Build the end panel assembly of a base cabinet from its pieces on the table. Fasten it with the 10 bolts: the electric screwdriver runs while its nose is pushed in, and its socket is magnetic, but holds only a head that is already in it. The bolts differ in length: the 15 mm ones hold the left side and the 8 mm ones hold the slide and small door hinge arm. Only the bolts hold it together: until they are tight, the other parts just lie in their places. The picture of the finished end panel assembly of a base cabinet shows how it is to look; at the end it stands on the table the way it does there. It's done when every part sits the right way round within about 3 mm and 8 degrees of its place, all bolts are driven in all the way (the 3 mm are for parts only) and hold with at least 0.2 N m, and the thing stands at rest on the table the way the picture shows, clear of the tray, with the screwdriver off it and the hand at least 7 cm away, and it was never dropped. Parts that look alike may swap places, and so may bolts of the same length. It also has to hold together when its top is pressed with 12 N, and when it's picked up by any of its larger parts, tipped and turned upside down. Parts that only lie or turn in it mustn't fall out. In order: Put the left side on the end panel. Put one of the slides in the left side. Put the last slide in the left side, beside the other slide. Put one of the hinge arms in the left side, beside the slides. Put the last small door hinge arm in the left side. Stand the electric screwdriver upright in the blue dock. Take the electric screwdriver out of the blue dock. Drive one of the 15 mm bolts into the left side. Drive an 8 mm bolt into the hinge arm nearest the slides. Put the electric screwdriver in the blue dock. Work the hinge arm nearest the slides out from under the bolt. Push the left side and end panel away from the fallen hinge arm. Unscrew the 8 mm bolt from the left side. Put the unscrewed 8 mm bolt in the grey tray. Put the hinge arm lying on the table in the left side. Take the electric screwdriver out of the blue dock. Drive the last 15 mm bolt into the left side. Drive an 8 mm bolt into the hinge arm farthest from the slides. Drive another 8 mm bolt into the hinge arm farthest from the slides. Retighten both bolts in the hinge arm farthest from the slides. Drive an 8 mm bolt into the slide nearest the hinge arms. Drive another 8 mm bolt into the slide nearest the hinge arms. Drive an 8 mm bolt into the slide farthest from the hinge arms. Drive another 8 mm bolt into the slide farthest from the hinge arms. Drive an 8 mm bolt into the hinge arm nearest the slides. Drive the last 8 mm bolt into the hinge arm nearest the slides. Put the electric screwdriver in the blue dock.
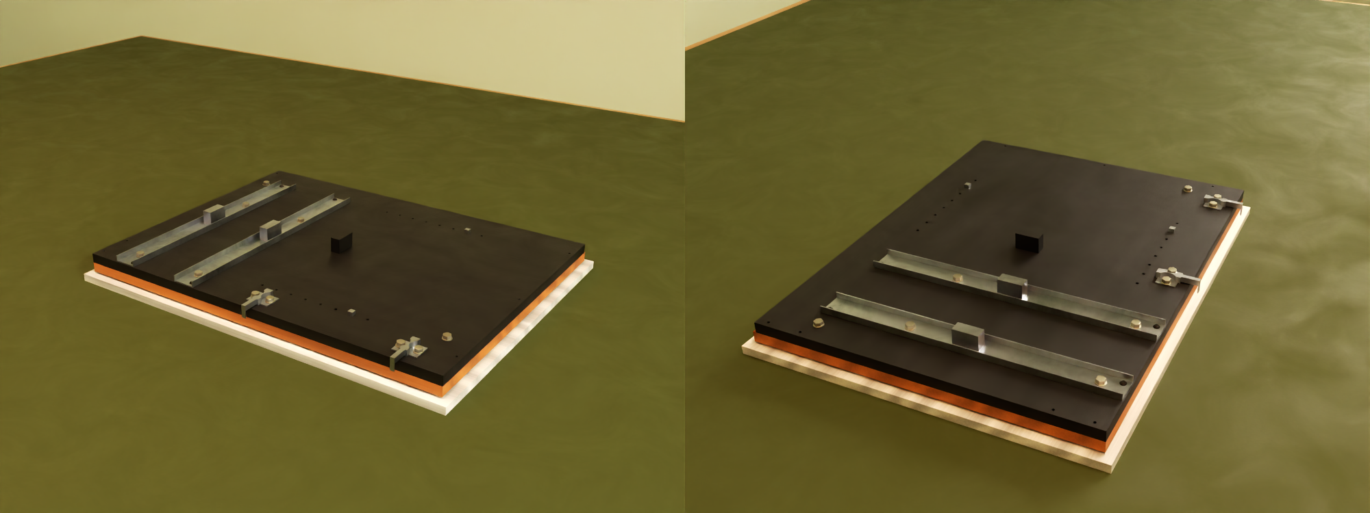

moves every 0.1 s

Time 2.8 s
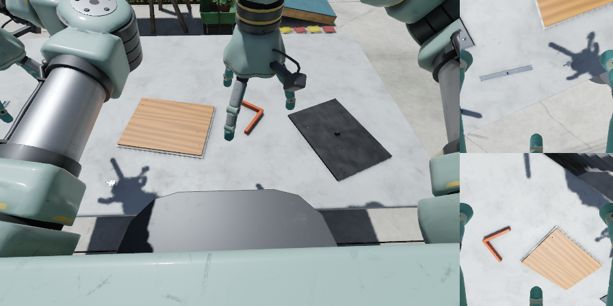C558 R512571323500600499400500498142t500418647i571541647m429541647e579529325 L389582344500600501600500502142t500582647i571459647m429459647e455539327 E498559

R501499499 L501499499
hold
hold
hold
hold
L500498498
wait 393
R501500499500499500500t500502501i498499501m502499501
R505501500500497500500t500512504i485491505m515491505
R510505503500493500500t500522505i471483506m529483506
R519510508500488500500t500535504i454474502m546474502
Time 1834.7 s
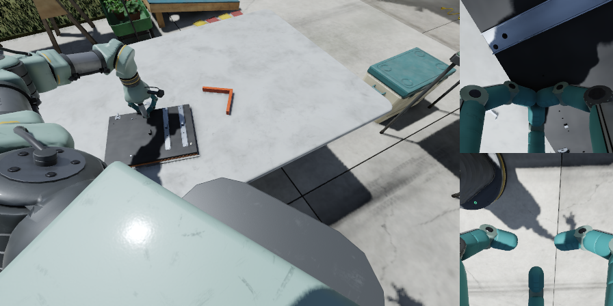C558 R619586269500600500600500493043t500470633i526515633m475514633e636522201 L419647387500600499535499406001t500508632i508496632m493496632e390563328 E530559

L500499499500459500500
L500498499500446501500
L500498499501436501500
L500499500501432501500
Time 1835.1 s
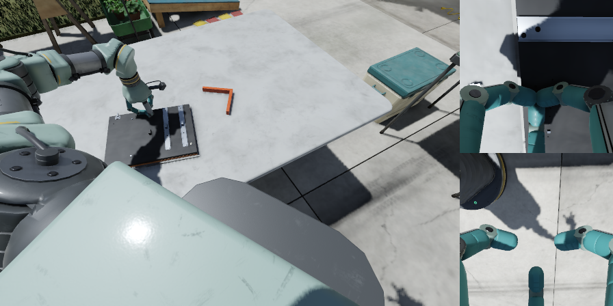C558 R619586269500600500600500493043t500470633i526515633m475514633e636522201 L419647387500600499574499433000t500508632i507496632m493496632e390564328 E530559

L500500499501429501500i497501498
L500500500500429501500
L500500499500428501500
L499500499500428501500
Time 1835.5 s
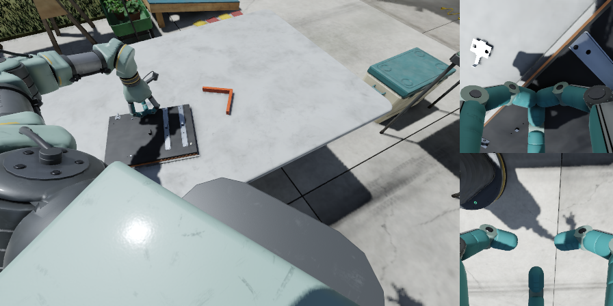C558 R619586269500600500600500493043t500470633i526515633m475514633e636522201 L419647387500600499600500500000t500508632i507496631m493496632e390565328 E530559

L499500499501428501500i498502499e501501501
L499500499501428501500
L499500499501428501500
L499500499500428501500i498501499m503503498
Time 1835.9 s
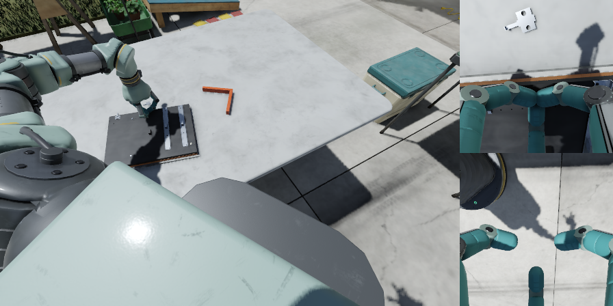C558 R619586269500600500600500493043t500470633i526515633m475514633e636522201 L419647387499600499573501568000t500508632i507496631m493496632e390565328 E530559

L499500499500428501500
L499500499500428501500t500497498
L500500498501428501500
L500500499501428501500
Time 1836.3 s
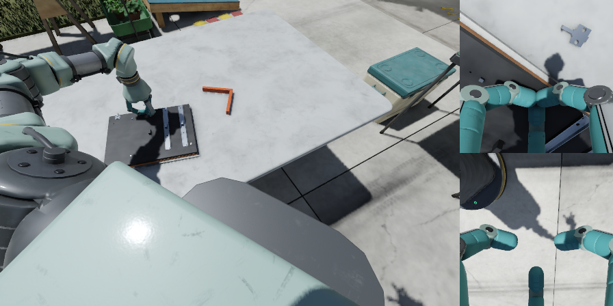C558 R619586269500600500600500493043t500470633i526515633m475514633e636522201 L418647387499600498517502599000t500508632i507496631m493496632e390566327 E530559

L500500498501428501500
L500500499500428501500
L500500498500428500500m503503497
L500500499500428500500
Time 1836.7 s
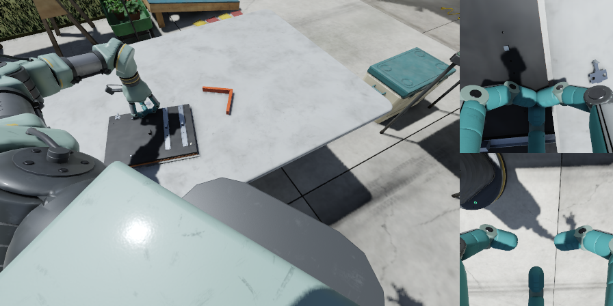C558 R619586269500600500600500493043t500470633i526515633m475514633e636522201 L419647387499600498437501578000t500508632i507496631m493496632e390567327 E530559

L500500499500428501500
L500500499500428501500
L500500498500428501500
L501500498501428501500
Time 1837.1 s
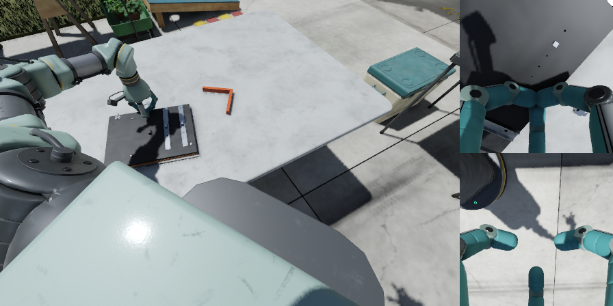C558 R619586269500600500600500493043t500470633i526515633m475514633e636522201 L419647387500600498401500514000t500508632i507496631m493497631e390568326 E530559

L501500498501428501500
L501500498500429501500
L500500498500431500500
L500500498500440500500i498502499
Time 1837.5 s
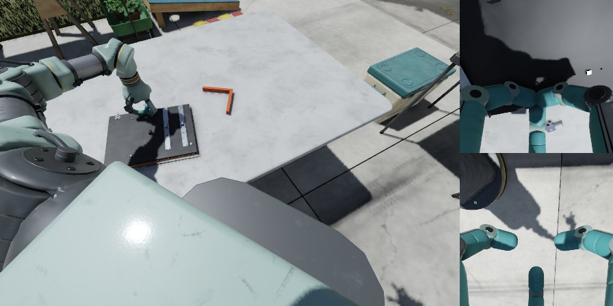C558 R619586269500600500600500493043t500470633i526515633m475514633e636522201 L419647387500600498413499451000t500508632i507496631m493497631e390569326 E530559

L499500499500453500500
L499500499500469500500
Lm503502499
L500500499500492500500
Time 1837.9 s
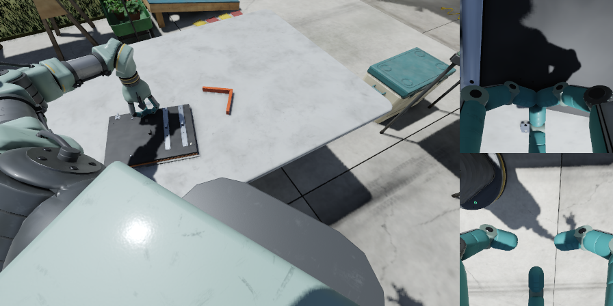C558 R619586269500600500600500493043t500470633i526515633m475514633e636522201 L419647387501600498447499415000t500508632i507496631m493497631e390570326 E530559

hold
L500500498
hold
hold
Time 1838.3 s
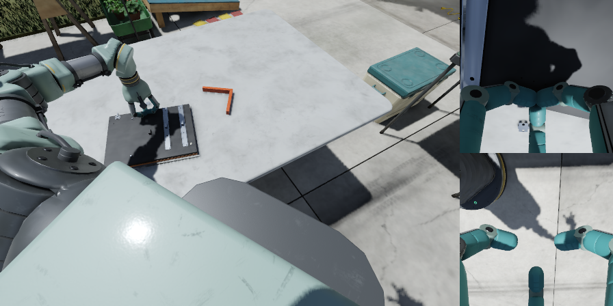C558 R619586269500600500600500493043t500470633i526515633m475514633e636522201 L419647387501600498450499413000t500508632i507496632m493497631e390570326 E530559

hold
hold
Lm503501498
hold
L500499499
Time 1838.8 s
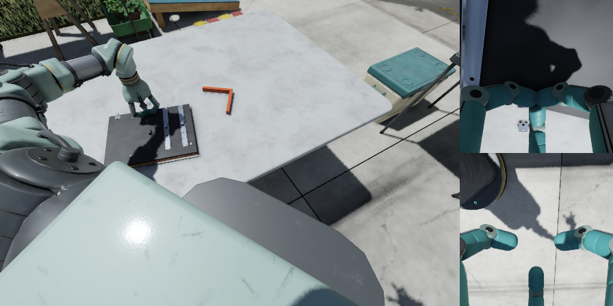C558 R619586269500600500600500493043t500470633i526515633m475514633e636522201 L419647387501600498450499413000t500508632i507496632m493497631e390570325 E530559

hold
L500498499
Li499503498
hold
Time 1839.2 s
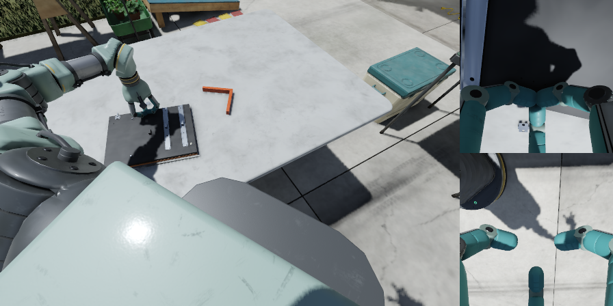C558 R619586269500600500600500493043t500470633i526515633m475514633e636522201 L419647387501600498450499414000t500508632i507496632m493497631e390570325 E530559

L499497499
hold
hold
L500498499i498502498
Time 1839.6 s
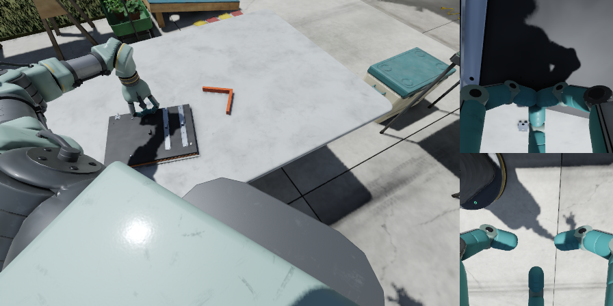C558 R619586269500600500600500493043t500470633i526515633m475514633e636522200 L419647387501600498449499414000t500507632i508497631m493497631e390570325 E530559

hold
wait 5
Li497501498
hold
hold
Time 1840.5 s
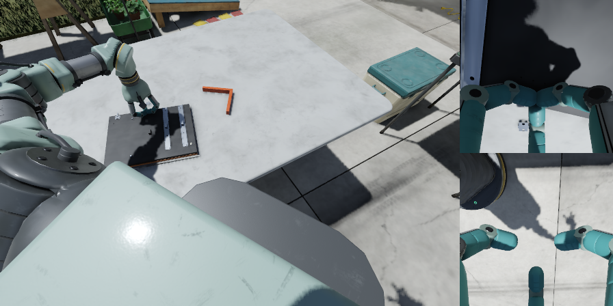C558 R619586269500600500600500493043t500470633i526515633m475514633e636522200 L419647387501600498449499414000t500507632i508497631m493496631e390570325 E530559

hold
hold
hold
hold
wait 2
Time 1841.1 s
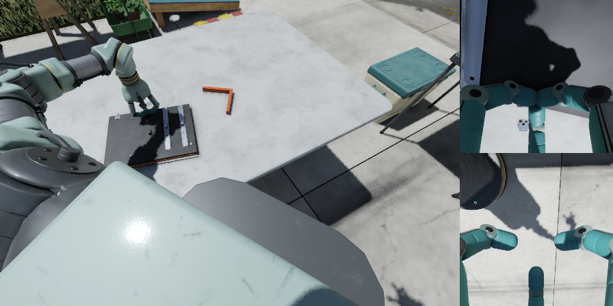C558 R619586269500600500600500493043t500470633i526515633m475514633e636522200 L419647387501600498449499414000t500507632i508497631m493496631e390570325 E530559

hold
hold
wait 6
Lm503502499
hold
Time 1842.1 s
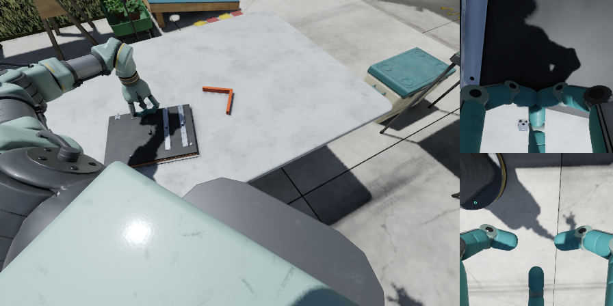C558 R619586269500600500600500493043t500470633i526515633m475514633e636522200 L419647387501600498449499414000t500507632i508497631m493496631e390570325 E530559

hold
hold
hold
hold
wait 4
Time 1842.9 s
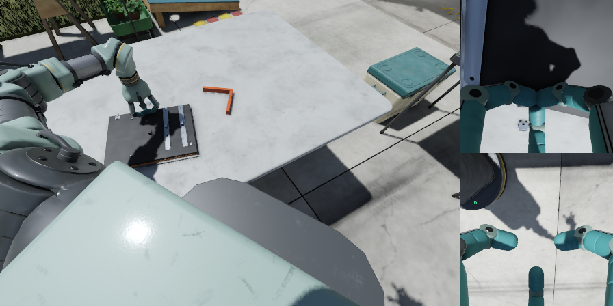C558 R619586269500600500600500493043t500470633i526515633m475514633e636522200 L419647387501600498449499414000t500507632i508497631m493497632e390570325 E530559

hold
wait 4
Li497500498
hold
hold
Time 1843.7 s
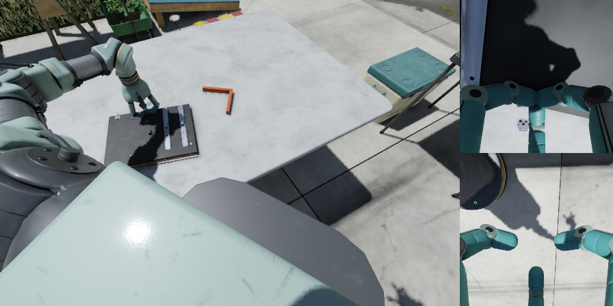C558 R619586269500600500600500493043t500470633i526515633m475514633e636522200 L419647387501600498449499414000t500507632i508496631m493497632e390570325 E530559

Li497501498
hold
hold
hold
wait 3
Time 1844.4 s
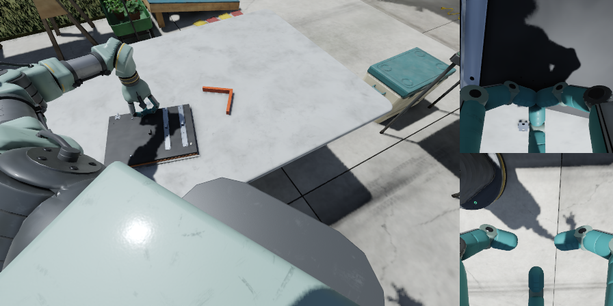C558 R619586269500600500600500493043t500470633i526515633m475514633e636522200 L419647387501600498449499414000t500507632i508496631m493497632e390570325 E530559

hold
hold
hold
hold
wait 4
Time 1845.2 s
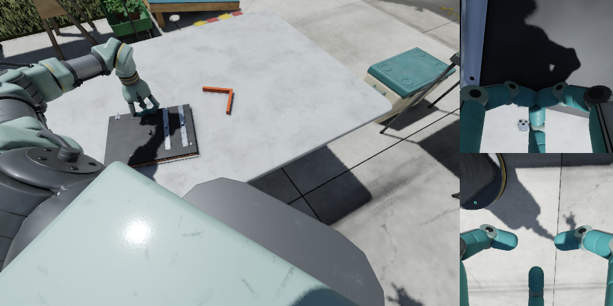C558 R619586269500600500600500493043t500470633i526515633m475514633e636522200 L419647387501600498449499414000t500507632i508496631m493497632e390570325 E530559

hold
L500498499
L500497499
hold
hold
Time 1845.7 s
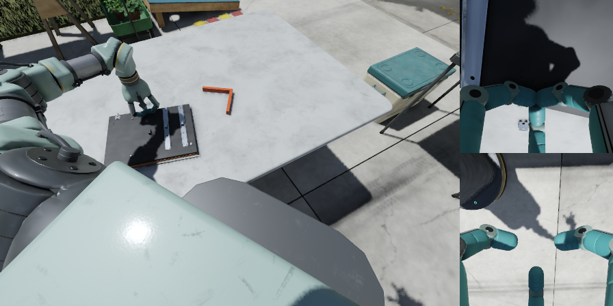C558 R619586269500600500600500493043t500470633i526515633m475514633e636522200 L419646387501600498449499414000t500507632i508496631m493497632e390570325 E530559

L500497499
hold
hold
hold
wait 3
